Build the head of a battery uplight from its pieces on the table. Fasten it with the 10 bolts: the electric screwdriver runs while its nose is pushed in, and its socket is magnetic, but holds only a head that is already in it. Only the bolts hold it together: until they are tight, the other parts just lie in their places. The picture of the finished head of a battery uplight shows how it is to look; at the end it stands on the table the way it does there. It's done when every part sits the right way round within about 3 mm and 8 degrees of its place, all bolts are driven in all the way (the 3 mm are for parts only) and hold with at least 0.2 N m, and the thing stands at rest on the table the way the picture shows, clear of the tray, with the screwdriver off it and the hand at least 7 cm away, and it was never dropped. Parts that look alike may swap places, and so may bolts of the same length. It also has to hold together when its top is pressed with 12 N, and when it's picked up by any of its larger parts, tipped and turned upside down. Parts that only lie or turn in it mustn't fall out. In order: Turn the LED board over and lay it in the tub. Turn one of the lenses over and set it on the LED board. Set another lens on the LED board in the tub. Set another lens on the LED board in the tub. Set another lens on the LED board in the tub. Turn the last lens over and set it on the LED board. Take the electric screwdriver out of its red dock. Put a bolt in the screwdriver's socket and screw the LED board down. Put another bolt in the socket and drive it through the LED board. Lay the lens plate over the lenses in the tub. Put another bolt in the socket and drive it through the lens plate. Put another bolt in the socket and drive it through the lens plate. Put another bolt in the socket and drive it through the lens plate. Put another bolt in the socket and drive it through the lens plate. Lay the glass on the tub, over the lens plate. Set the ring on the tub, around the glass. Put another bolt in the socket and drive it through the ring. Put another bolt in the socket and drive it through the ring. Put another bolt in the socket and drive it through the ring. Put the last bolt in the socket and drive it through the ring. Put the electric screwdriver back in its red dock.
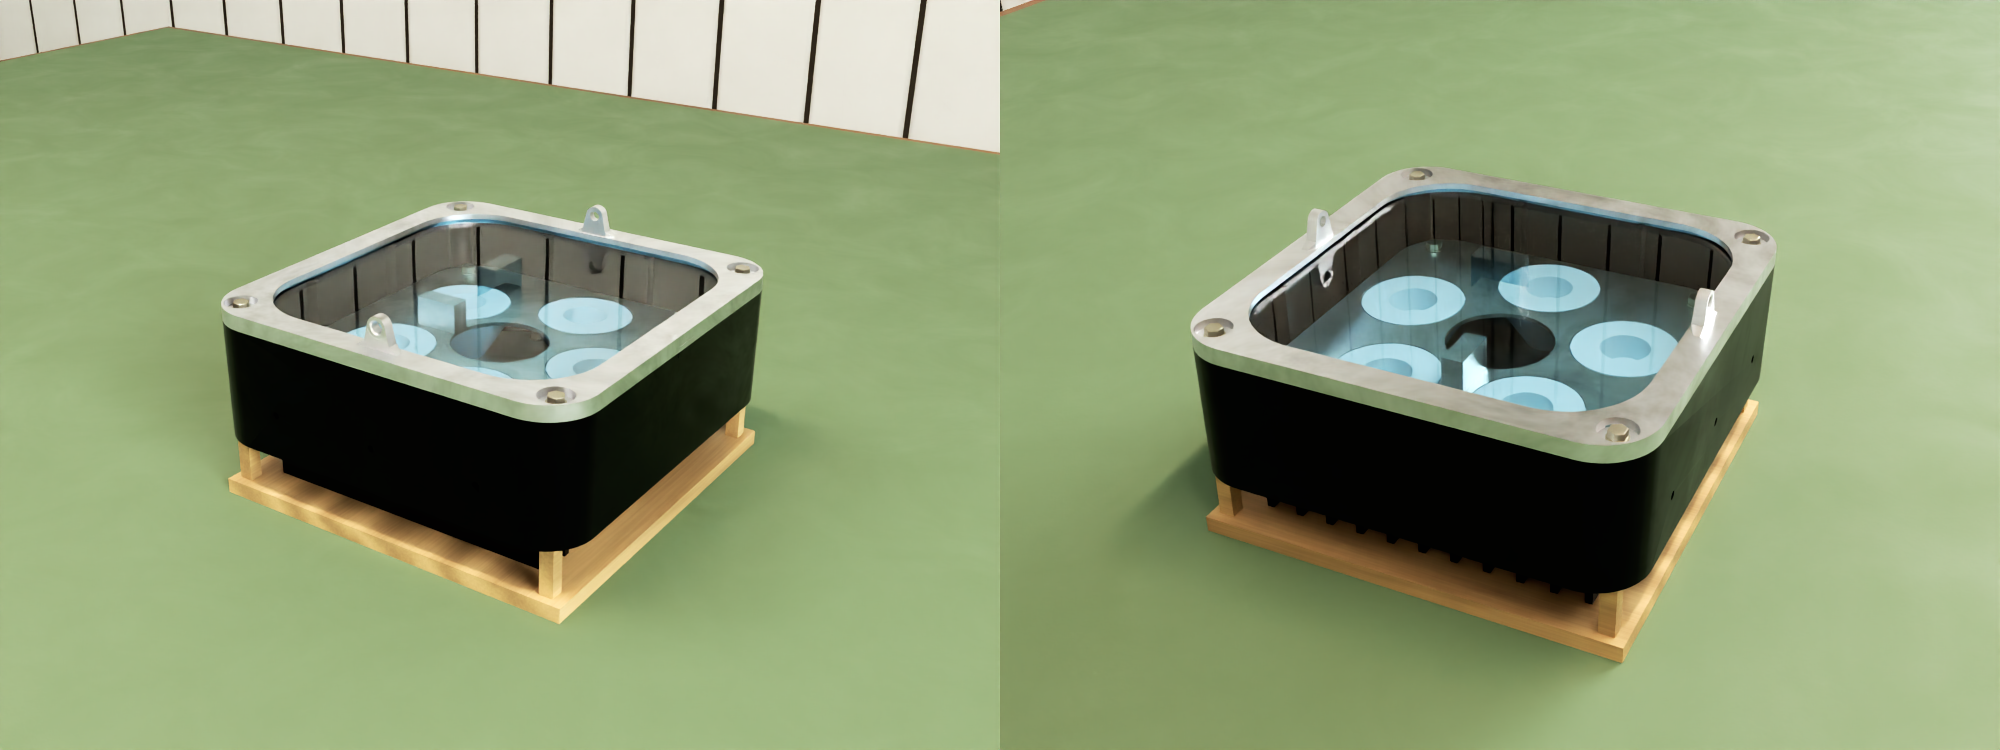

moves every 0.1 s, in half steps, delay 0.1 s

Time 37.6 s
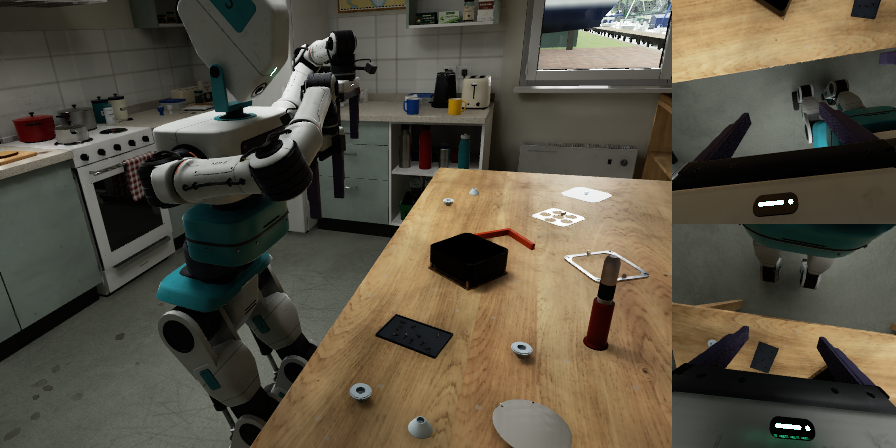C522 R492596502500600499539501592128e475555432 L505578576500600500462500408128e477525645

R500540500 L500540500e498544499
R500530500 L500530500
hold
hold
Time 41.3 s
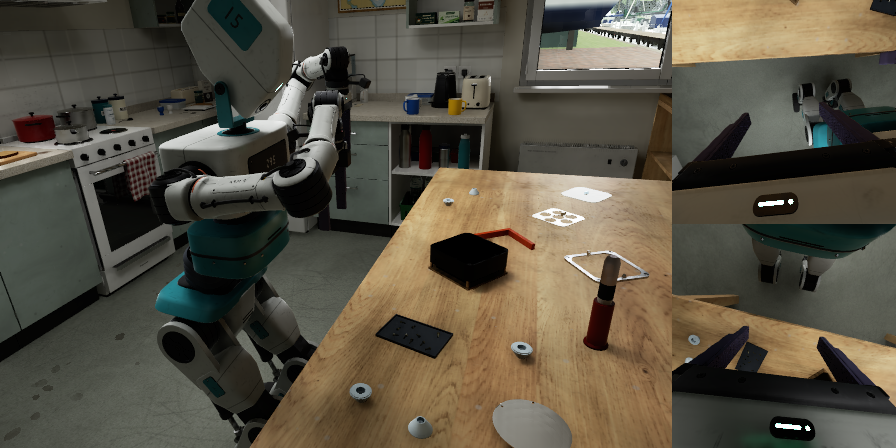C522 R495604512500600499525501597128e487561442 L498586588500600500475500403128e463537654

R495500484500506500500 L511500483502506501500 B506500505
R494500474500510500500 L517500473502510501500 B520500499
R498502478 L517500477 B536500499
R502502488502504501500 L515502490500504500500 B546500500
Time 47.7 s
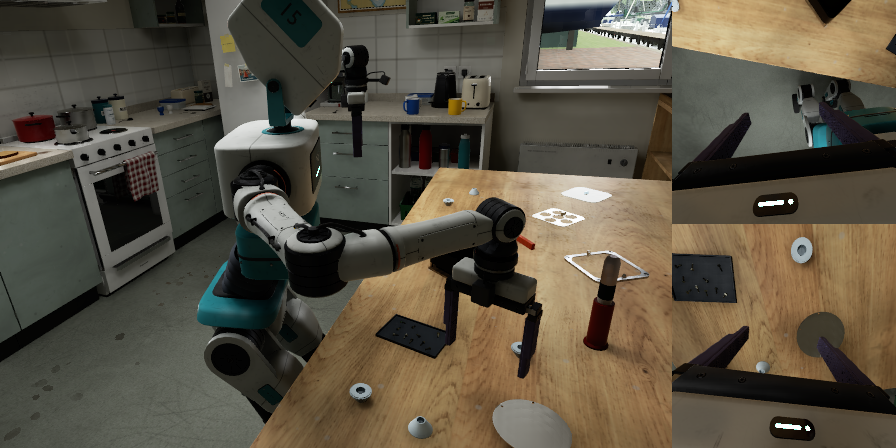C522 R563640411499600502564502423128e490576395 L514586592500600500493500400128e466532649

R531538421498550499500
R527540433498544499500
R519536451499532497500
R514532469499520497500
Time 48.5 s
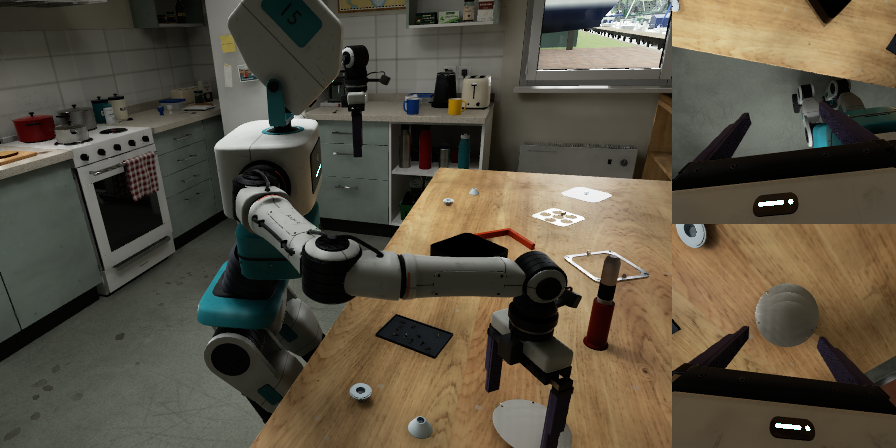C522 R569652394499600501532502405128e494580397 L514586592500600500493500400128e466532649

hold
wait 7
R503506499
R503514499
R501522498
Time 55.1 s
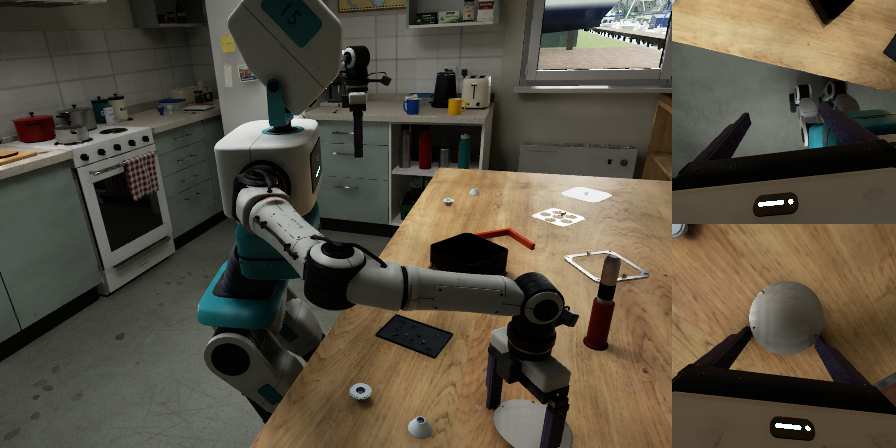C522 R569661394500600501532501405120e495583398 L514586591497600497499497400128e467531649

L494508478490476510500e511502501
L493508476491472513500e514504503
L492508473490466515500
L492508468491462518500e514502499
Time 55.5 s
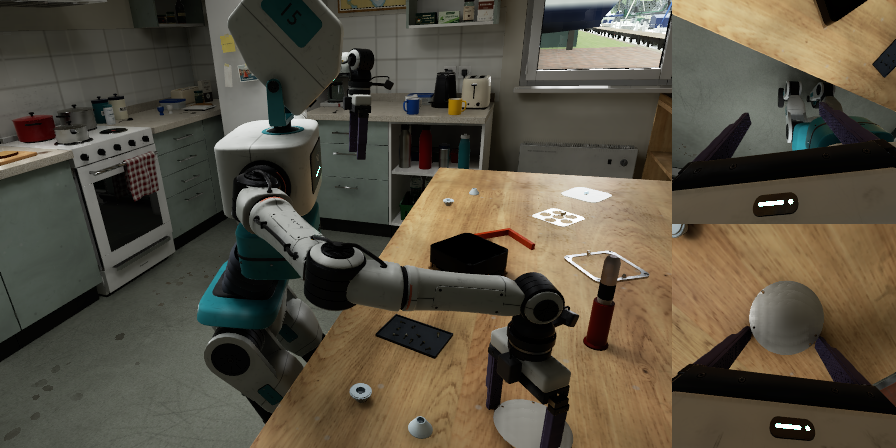C522 R569661394500600501532501405120e495583398 L512588586490599489520491402128e470531649

Re500492500 L491508466490458522500
L490506463489454524500e520504501
L490504460490452527500e521508502
L489504458492448532500e522508501
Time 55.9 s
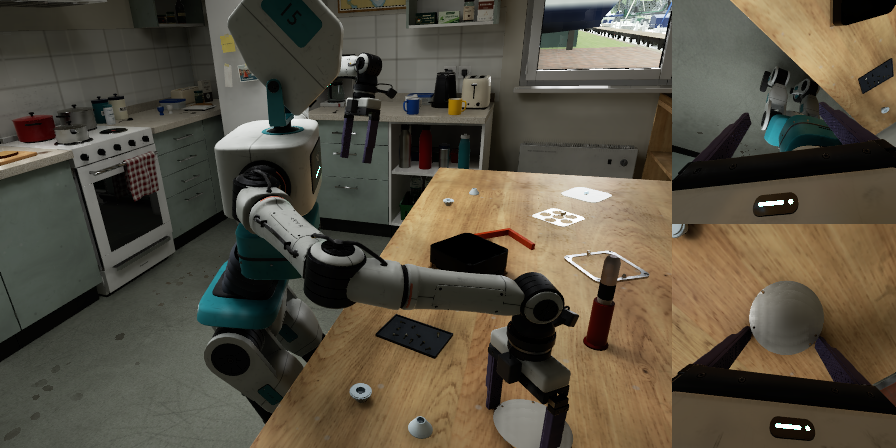C522 R569661394500600501532501405120e495582398 L510590578479595477552491415128e474531649

L487502457494446536500e523504499
L486500454497444539500e523504499
L489498453499440545500e523506499
L489494453501438548500e525508500
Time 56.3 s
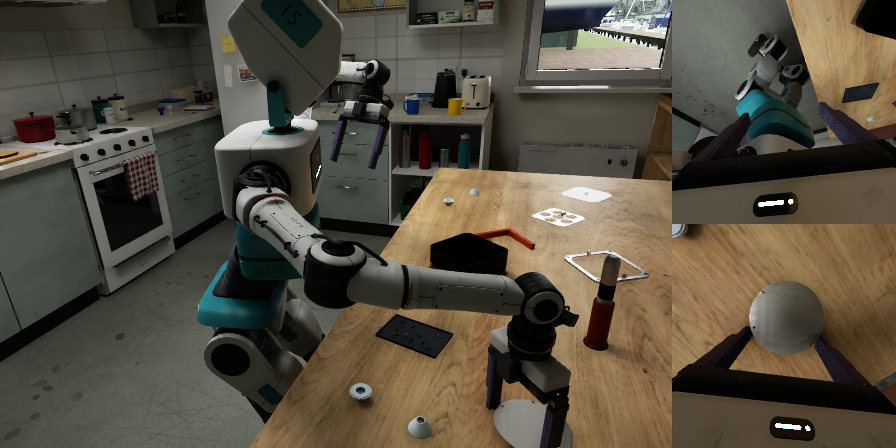C522 R569661394500600501532501405120e495582398 L507590568466586462583509445128e479532648

L492492452504440552500e525508500
L492490452506440556500e526508498
L496488452511438560500e526510498
L499486452512438566500e528510499
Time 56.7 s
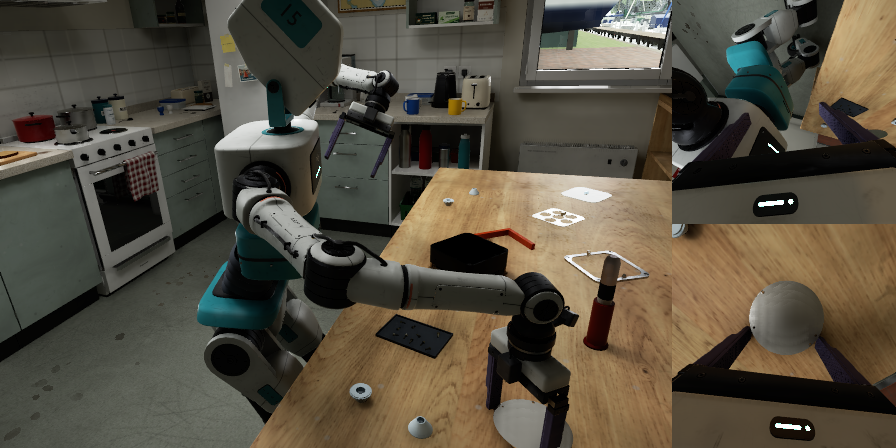C522 R569661394500600501532501405120e495582398 L505588558454571447587547488128e485533647

L502486454515440569500e528512499
L508486456517442573500e526514498
L512484457520444577500e526514498
L518484458522446578500e526514498
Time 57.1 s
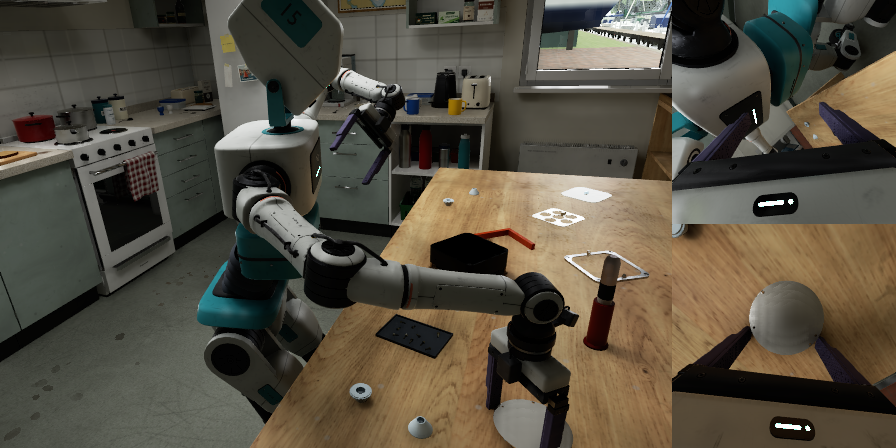C522 R569661394500600501532501405120e495582398 L505585547448552432546584529128e492536646

L522486460523448580500e526516498
L525490461523452583500e526518498
L531492464524454586500e526518498
L533494468523458588500e523518499
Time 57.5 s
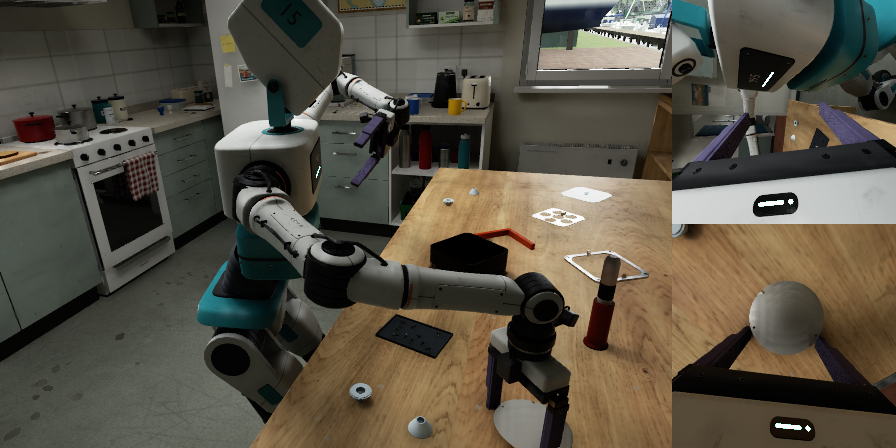C522 R569661394500600501532501405120e495582398 L510581538449532420475583549128e498539646

L536496472523462588500e522518498
L538502473523464588500e522520498
L541506474522466587500e521520500
L541508479520470586500e519520499
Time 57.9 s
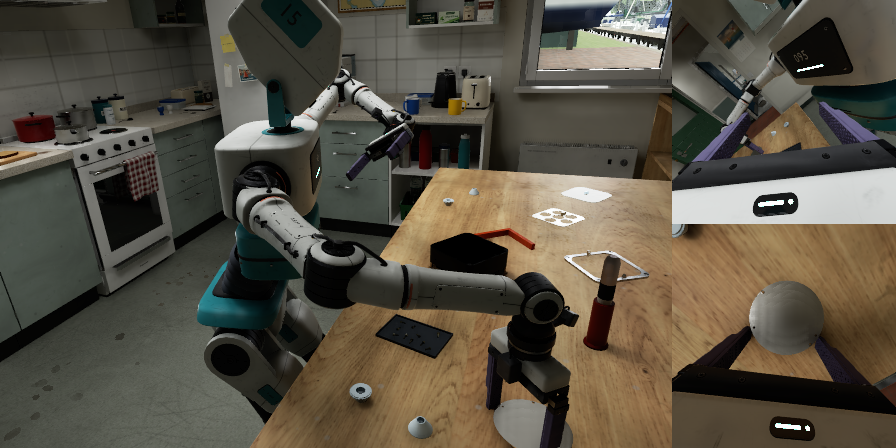C522 R569661394500600501532501405120e495582398 L519581531458515411418536545128e503543645

L542512482518472585500e517520498
L541516483517476582500e517520498
L540520485515478581500e517520498
L538522489515480578500e514518499
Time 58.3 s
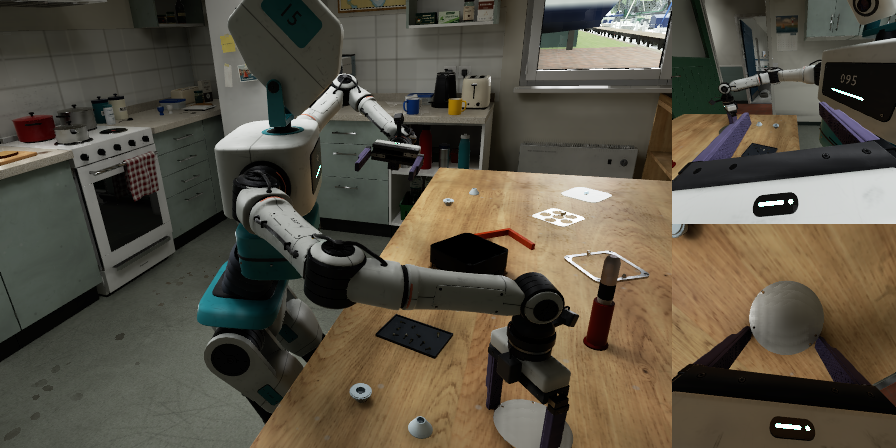C522 R569661394500600501532501405120e495582398 L528584527470505405408472527128e507547644

L535524489512482575500e514518499
L533524493510482569500e512516499
L531526494509484564500e509516500
L528526495508486561500e510516499
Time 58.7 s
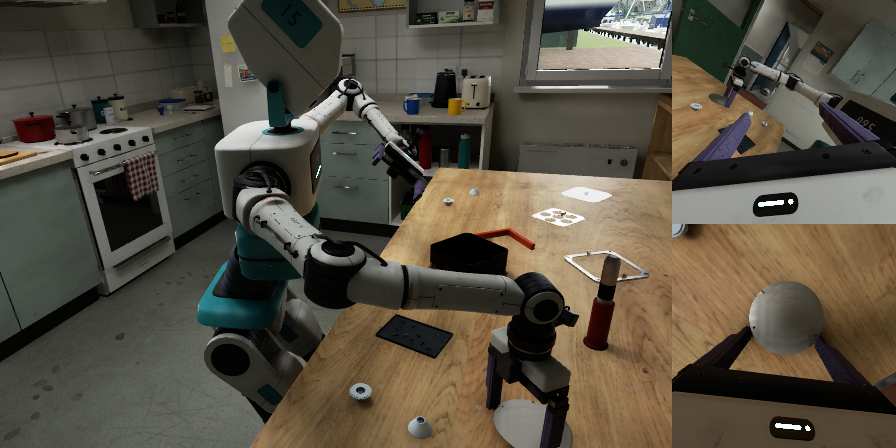C522 R569661394500600501532501405120e495582398 L537589525483500402435425512128e510551644

L527526496506488556500
L522524498506488548500e507512499
L519524499504490543500
L516520500502492538500e504514500
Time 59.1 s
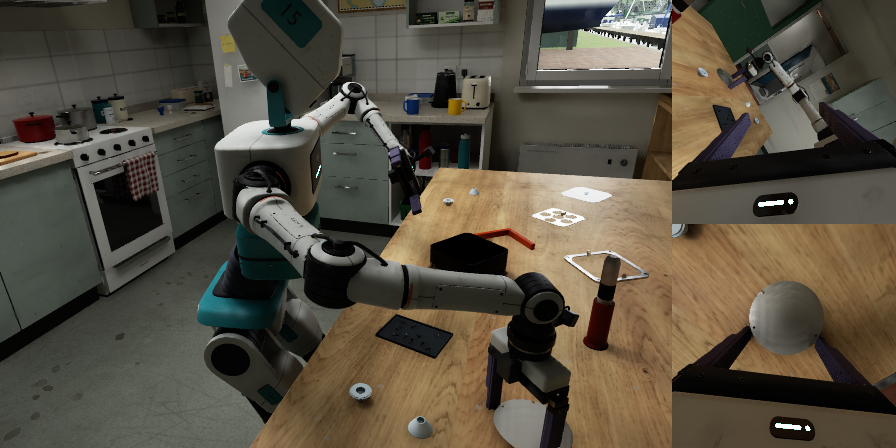C522 R569661394500600501532501405120e495582398 L542595524492499400470405503128e512553643

L514518499503494533500
L512514499502494526500
L507512499501496519500e501508503
L504508500501496514500
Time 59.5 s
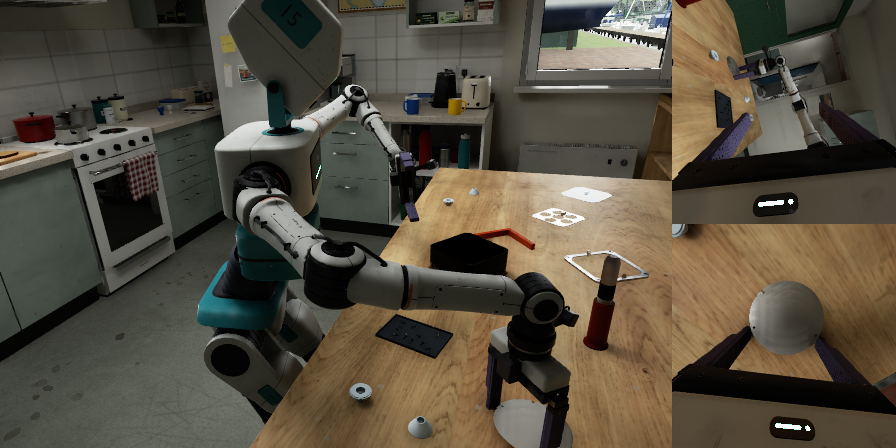C522 R569661394500600501532501405120e495583398 L545599524497499400493400501128e513555643

hold
hold
L500500500500500500500
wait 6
R500496500 L500504500
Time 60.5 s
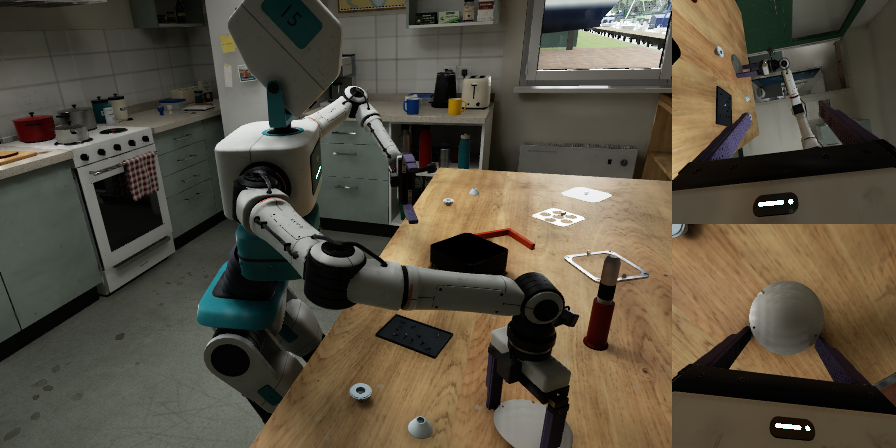C522 R569661394500600501532501405120e495583398 L546600524498499400498400501128e513556643

R500492500 L500510500
R499480502 L500518500500500500460e513496489
R500466504 L499526502500500500460e519492481
R498454517505502498500 L499530502500500500460e522494480
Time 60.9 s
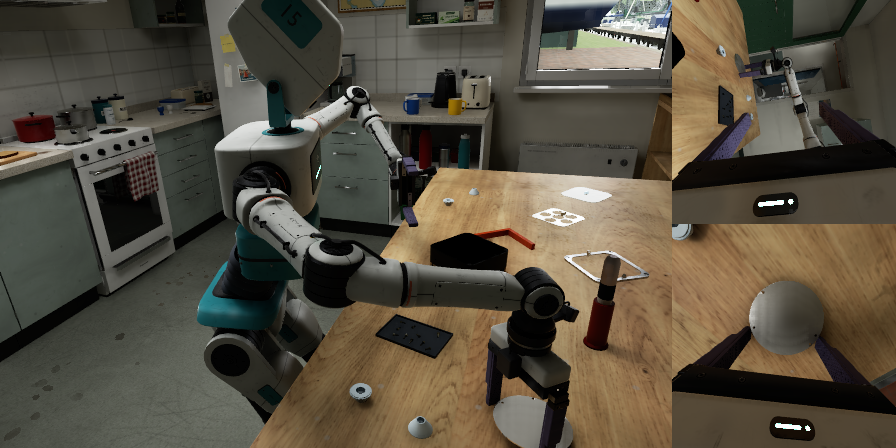C522 R569657394500600501532501405120e494581397 L546603524498499400498400501128e515555641

R494450533513504500500 L498534499e523498478
R490452556521506500500 L498528499500500500460
R489460580530508500500 L502520501500500500460
R485464599537508499500 L502510501500500500461
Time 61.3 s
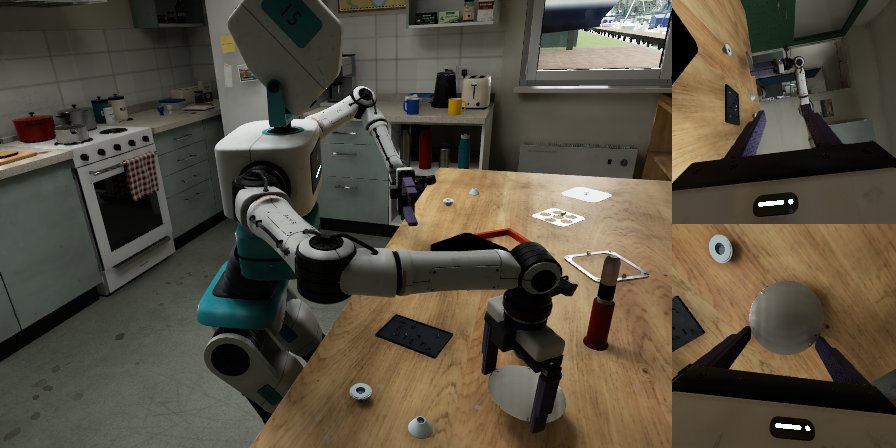C522 R567647406501599516528515405120e491579395 L546609524498499400498400501048e519556638

R482470606539508499500
R482468609540510501500
R481464610540510501500 L500500500
R482462613540508501500
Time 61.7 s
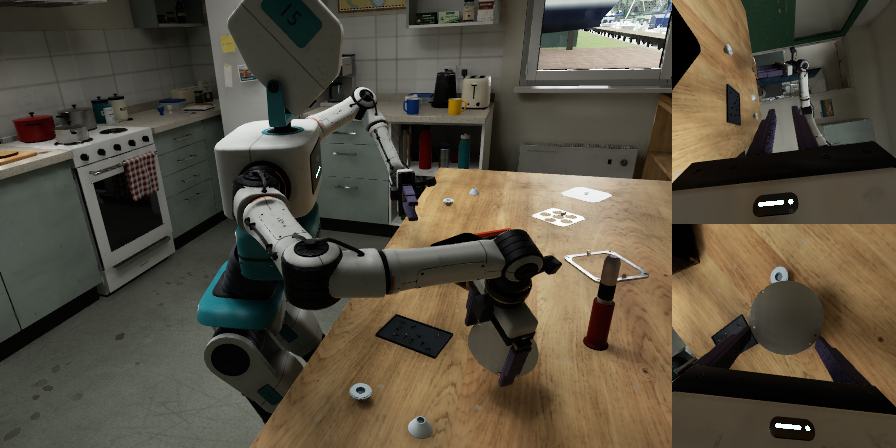C522 R563640430503590543521542412120e486580393 L546610524498499400498400501029e519557638

R480464614542508502500
R481466615542508502500e483504493
R482464613541508504500 Le502494496
R483462611541508504500
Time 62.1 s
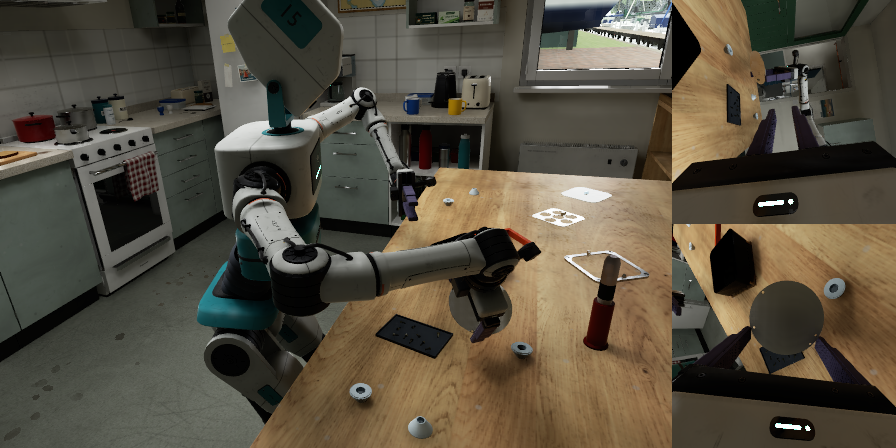C522 R559632454505573568515567427120e483581392 L546610524498499400498400501029e519556637

R482464609543508505500
R482464606543508505500
R481464608541506504500
R483462607541504504500
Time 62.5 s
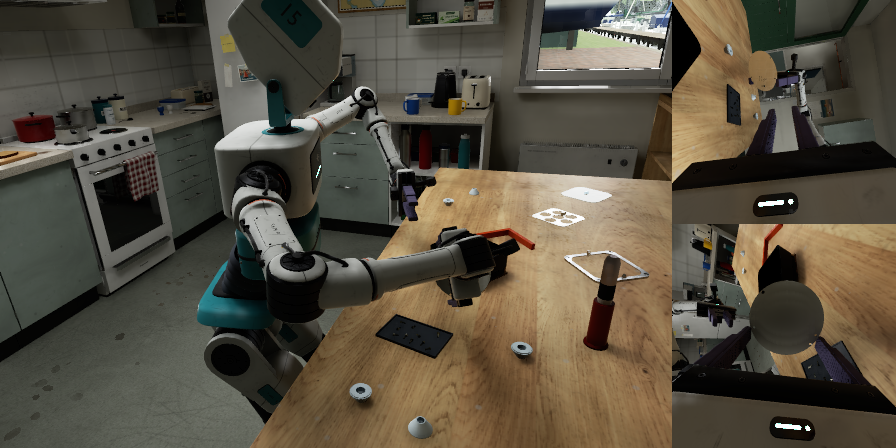C522 R554625478506549587509586451120e481585392 L546610524498499400498400501029e520556637

R482464604542504507500
R483464602542504507500
R483464602540504506500
R484464598537504507500
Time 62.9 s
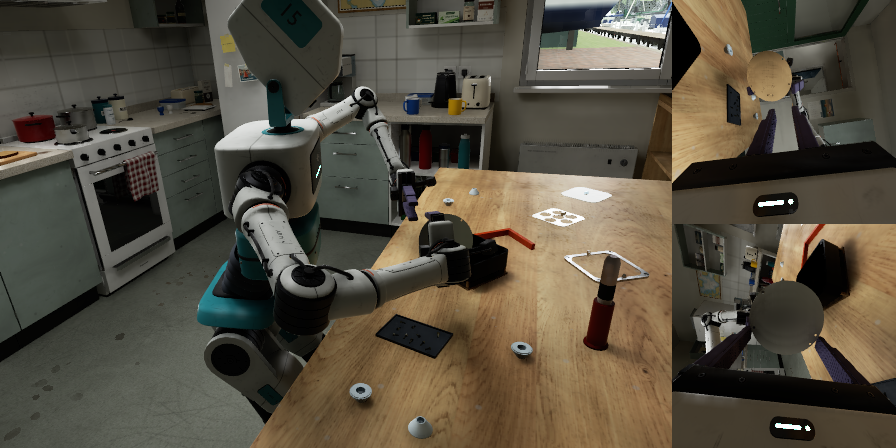C522 R551617501507521598504598479120e485592395 L546610524498499400498400501029e520556637

R485466587533502506500
R489472567528502504500
R493480546519502503500
R496490525511500501500
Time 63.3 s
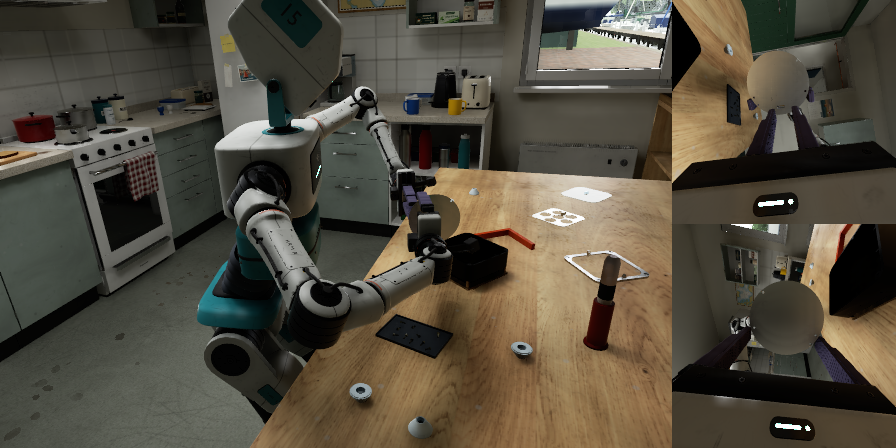C522 R548611517508501600499600499120e489601399 L546610524498499400498400501029e520556637

R497496510
hold
hold
hold
hold
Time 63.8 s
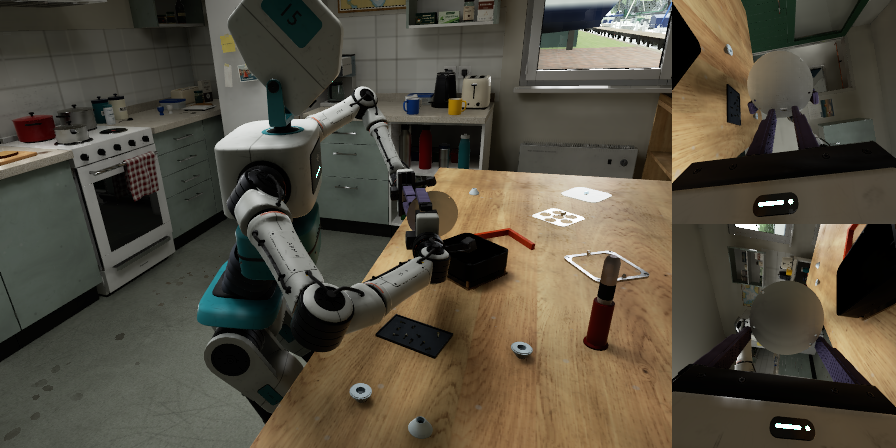C522 R548611518507499600500600501120e489602400 L546610524498499400498400501029e520556637

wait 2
L500502496
L499502490
L498502483501502498500
L498502478
L498500478
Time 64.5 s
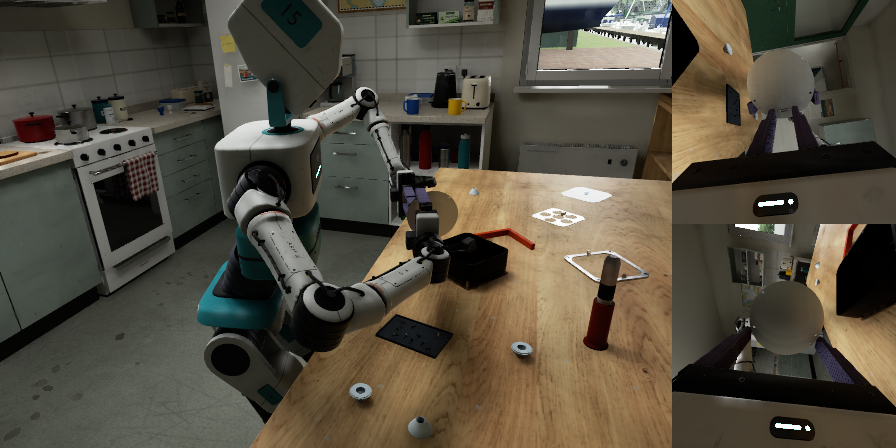C522 R548611518508499600500600501120e489602400 L545610521497499400498400501029e522557635

L498500483e512498486
R500500500 L498500487
L500500491
hold
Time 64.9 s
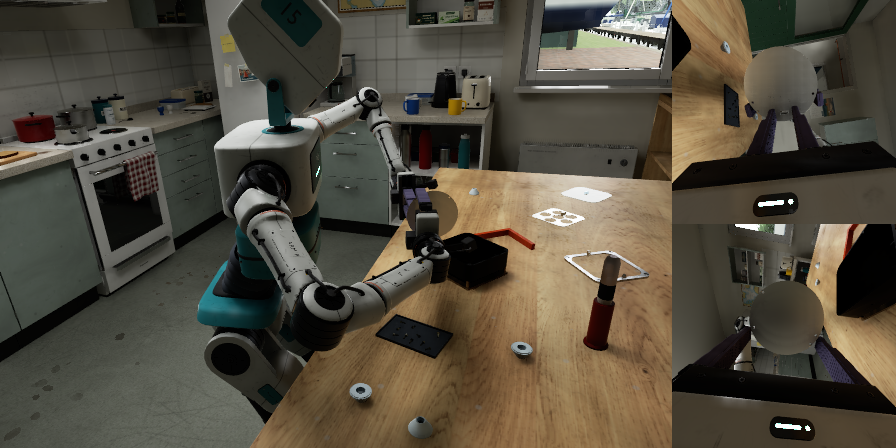C522 R548611518508499600500600501120e489602400 L545610518497500400498400501029e524556633

hold
L500500500500500500470
hold
hold
hold
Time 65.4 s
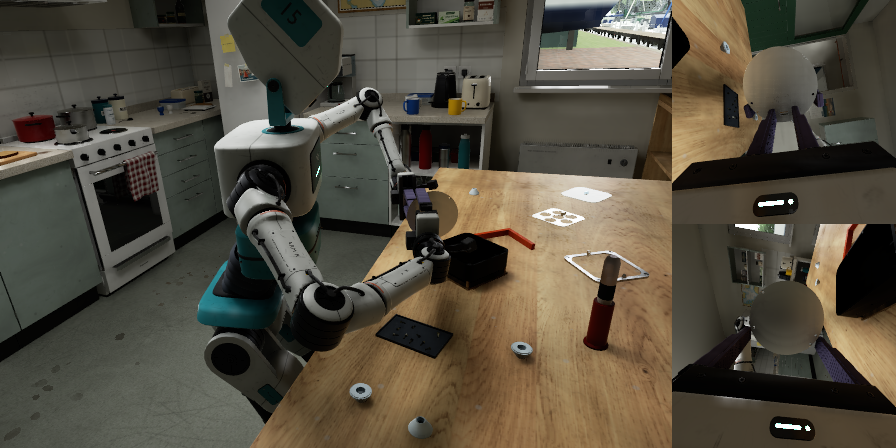C522 R548611518508499600500600501120e489602400 L545610518497499400498400501015e524556633

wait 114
R500500500500500500515
hold
hold
hold
hold
